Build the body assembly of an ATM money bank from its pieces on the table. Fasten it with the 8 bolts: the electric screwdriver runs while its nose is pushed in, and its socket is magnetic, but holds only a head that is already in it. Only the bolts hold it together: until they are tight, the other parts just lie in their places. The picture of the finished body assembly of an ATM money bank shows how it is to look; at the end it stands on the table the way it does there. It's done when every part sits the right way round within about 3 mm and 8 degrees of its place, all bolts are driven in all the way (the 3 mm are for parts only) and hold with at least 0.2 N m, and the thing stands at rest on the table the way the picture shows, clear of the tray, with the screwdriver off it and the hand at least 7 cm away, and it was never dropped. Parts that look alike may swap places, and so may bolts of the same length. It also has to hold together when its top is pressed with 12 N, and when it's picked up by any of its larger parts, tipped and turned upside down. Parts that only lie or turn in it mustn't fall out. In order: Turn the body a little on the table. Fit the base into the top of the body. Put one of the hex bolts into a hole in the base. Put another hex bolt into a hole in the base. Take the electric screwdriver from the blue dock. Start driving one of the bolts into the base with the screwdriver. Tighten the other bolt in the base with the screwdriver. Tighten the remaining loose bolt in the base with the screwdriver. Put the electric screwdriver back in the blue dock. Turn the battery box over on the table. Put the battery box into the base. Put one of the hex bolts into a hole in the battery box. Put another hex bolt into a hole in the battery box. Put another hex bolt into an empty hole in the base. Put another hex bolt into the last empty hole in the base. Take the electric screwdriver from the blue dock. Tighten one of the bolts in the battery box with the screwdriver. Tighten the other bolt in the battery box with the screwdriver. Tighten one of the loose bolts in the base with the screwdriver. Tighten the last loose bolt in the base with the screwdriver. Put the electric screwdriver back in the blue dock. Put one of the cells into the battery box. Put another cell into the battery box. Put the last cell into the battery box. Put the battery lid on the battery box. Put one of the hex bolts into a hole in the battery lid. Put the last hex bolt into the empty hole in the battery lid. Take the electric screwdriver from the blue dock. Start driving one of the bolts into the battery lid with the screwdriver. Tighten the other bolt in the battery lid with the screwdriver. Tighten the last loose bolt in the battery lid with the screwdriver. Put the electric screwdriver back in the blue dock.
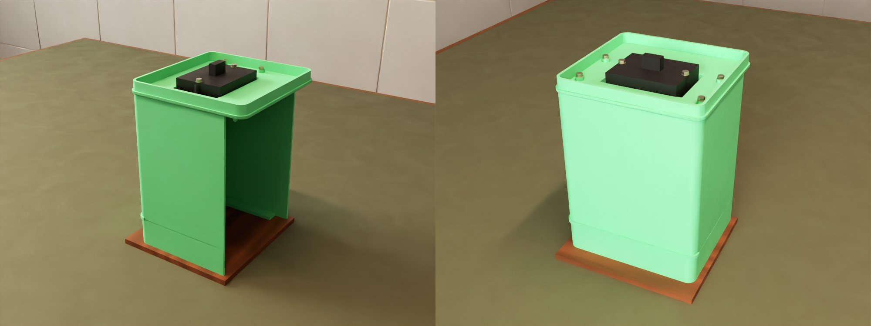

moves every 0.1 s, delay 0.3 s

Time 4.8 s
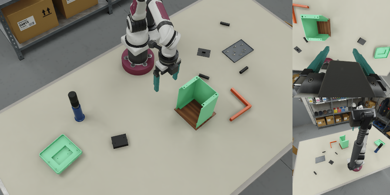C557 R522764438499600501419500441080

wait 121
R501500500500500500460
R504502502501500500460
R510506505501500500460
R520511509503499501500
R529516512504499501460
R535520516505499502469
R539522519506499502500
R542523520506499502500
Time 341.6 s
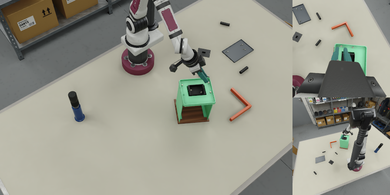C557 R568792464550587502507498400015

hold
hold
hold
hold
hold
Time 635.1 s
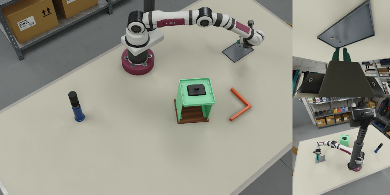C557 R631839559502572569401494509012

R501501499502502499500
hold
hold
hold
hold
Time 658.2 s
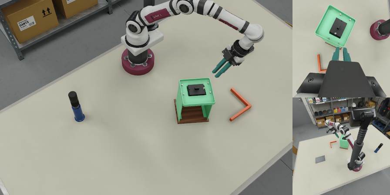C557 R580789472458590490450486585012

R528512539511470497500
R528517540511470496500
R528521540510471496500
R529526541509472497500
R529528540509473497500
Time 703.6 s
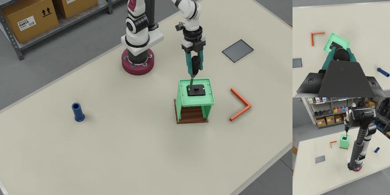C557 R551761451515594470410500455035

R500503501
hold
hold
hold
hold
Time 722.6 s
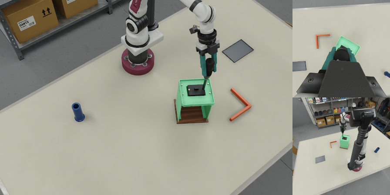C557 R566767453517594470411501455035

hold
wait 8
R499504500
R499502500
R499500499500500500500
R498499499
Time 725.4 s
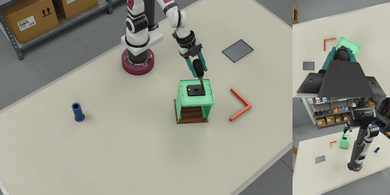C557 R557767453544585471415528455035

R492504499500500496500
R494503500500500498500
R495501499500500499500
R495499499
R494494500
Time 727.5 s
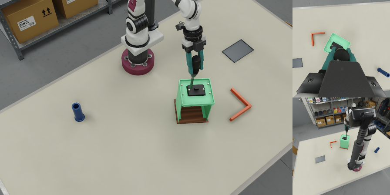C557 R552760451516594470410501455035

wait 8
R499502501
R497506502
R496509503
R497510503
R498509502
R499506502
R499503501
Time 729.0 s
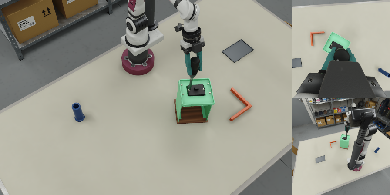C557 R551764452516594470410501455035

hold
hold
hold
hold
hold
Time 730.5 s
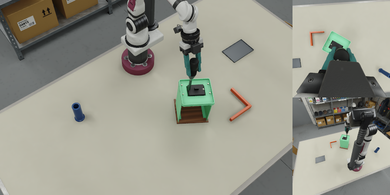C557 R551765452516594469411501455035

hold
hold
hold
hold
hold
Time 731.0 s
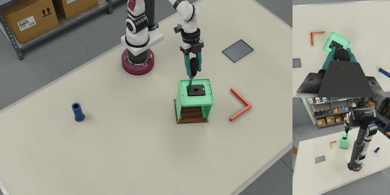C557 R551765452516594469410501455035

hold
hold
hold
hold
hold
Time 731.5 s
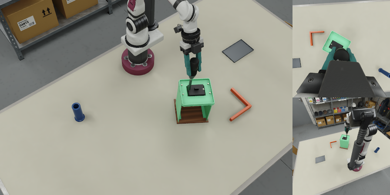C557 R551765452516594469410501455035

hold
R500503500
R500505500
R500506500
hold
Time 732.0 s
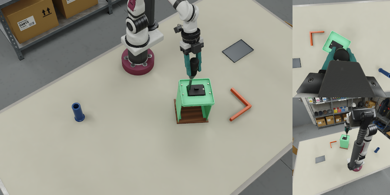C557 R551765452516594469410501455035

R500505501
R500505501
R499505500
R500505500
R500506500
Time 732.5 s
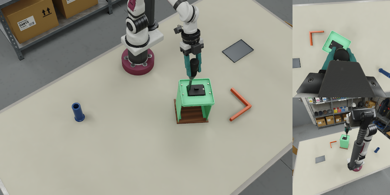C557 R551766453516594469411501455035

hold
R500507500
hold
hold
hold
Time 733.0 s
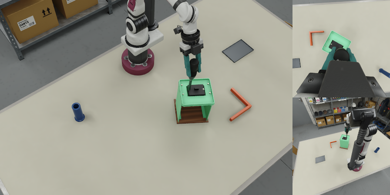C557 R551766452516594469411501455035

hold
hold
hold
hold
hold
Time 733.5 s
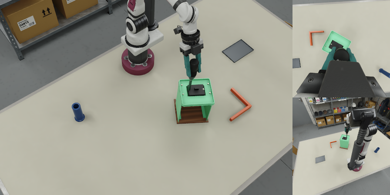C557 R551766452516594469411501455035

hold
hold
hold
hold
hold
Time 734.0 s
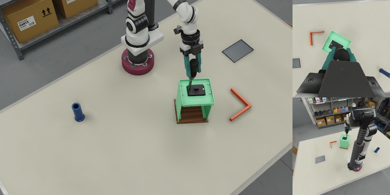C557 R551766452516594469411501455035

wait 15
R500503500
R500501500
R502500500500500502500
R503501501500500503500
R504502500500500504500
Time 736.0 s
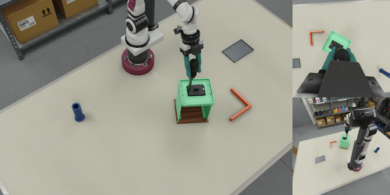C557 R551766452516594469411501455035

R506502500500500505500
R507502500500500506500
R508502500500500506500
R508503500500500506500
R508503501499500506500
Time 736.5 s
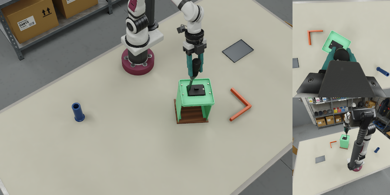C557 R553766452510595469411495455035

R508503501499500506500
R508503501500500506500
R508504500500500506500
R508504501500500507500
R508504501500499507500
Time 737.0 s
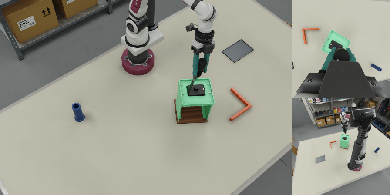C557 R557766453497595468412482456035

R508504501500499506500
R508504501500500506500
R508504501500500506500
R507504501500500505500
R506504501500500504500
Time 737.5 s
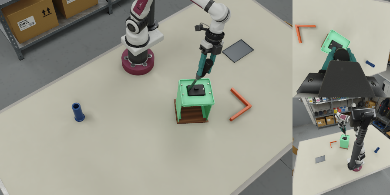C557 R561767453486594468415472456035

R505502500501500502500
R505498500501500501500
R506493500
R502487500500501499500
R487482499500505498500
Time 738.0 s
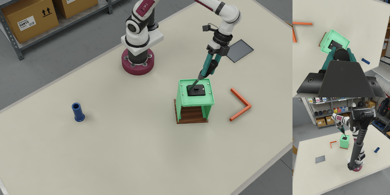C557 R565768453475591467419462456035

R470481498500509498500
R455485498500512497500
R446489498500513497500
R442491498501514497500
R443493498501515498500
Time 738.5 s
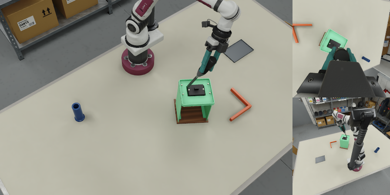C557 R558761453476592470414466463035

R444496498500515498500
R444499498499515498500
R445501498499515498500
R445503497499515498500
R445505497499515497500
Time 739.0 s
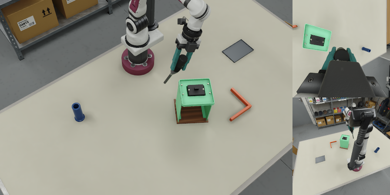C557 R528758452476594476405473486035

R445507497499515497500
R444509497499515498500
R444511497498516498500
R443512497497516498500
R443511496497516498500
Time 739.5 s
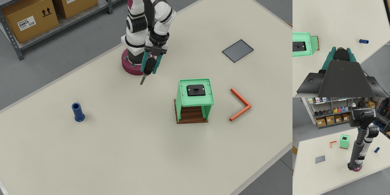C557 R499761450478596481403480512035

R444511497497516498500
R445512497496517498500
R445511497495517499500
R444511497495517499500
R443510497495517499500
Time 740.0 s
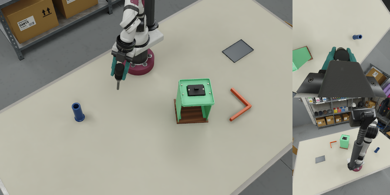C557 R473767449479596482408486537035

R442510497495518499500
R443510496495518500500
R446513496495518500500
R453518497495516501500
R463521498496512501500
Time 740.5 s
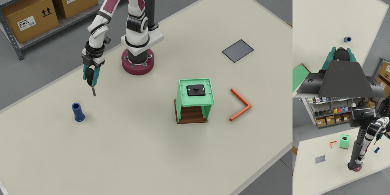C557 R441774448477595480425496566035

R480520499
R494516500499502501500
R500509500
hold
hold
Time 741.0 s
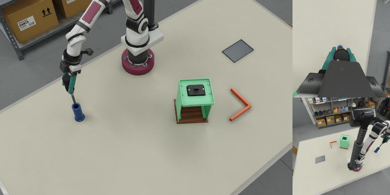C557 R423784446473594479440500580035

hold
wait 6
R500503500
R500511500
R500521501
R500531501
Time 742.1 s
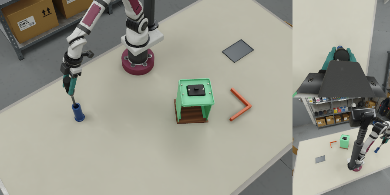C557 R423786446472594479440500580035

R500537501
R501539501
R501534500
R502527500
R502518500
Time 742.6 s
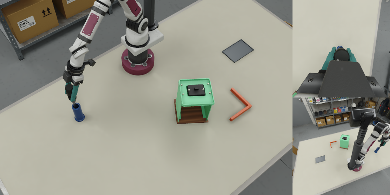C557 R423803447472594479440500580035

R501511500
R500505500
hold
hold
hold
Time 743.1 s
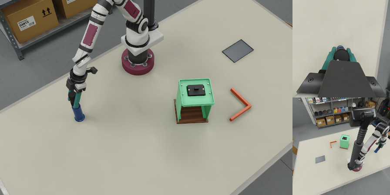C557 R423812447473594479440500580035

hold
hold
R500501500499500500521
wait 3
R500500500
hold
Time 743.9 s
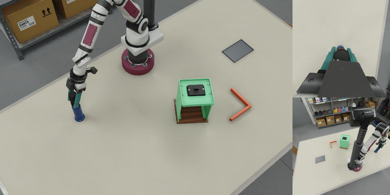C557 R423812447473594479440501580052

R500498500
R502493502
R505486504
R508475506
R509467507
R510464508
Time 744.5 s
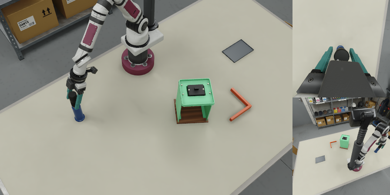C557 R424810447473594478440501580056

R509467508
R507476506
R504486503
hold
hold
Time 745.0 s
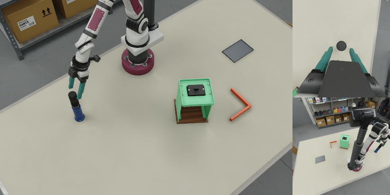C557 R428794451472594478440501580056

hold
hold
hold
hold
hold
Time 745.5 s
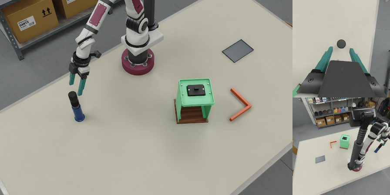C557 R429792451473594479440501580056

hold
hold
hold
hold
hold
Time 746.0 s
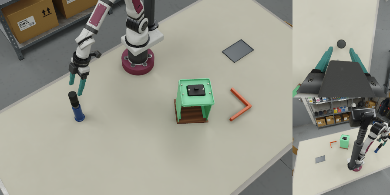C557 R429792451473594479440501580056

done
